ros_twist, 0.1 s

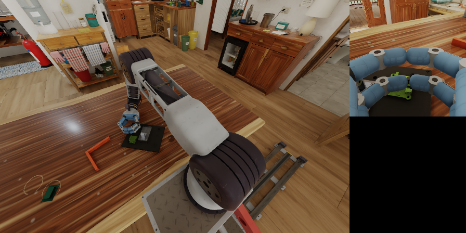R 710 165 827, -85 52 -14, 52 85 0, 0, tips 18 -8 130, 18 6 130, -18 9 131, -18 -8 131. Base. Head -34 50. Camera 275 147 1378, 53 -36 -77, -56 -83 0

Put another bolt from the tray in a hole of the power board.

twist: {linear: {x: -0.001, y: 0.000, z: -0.039}, angular: {x: 0.00, y: 0.00, z: 0.00}}
gripper: {position: 0.000}
thumb: {thumb_x: 0.000, thumb_y: 0.000, thumb_z: 0.000}
index: {index_x: 0.000, index_y: 0.000, index_z: 0.000}
middle: {middle_x: 0.000, middle_y: 0.000, middle_z: 0.000}
ring: {ring_x: 0.000, ring_y: 0.000, ring_z: 0.000}
cmd_vel: {linear: {x: 0.000, y: 0.000}, angular: {z: 0.00}}
head: {pan: 0.00, tilt: 0.00}
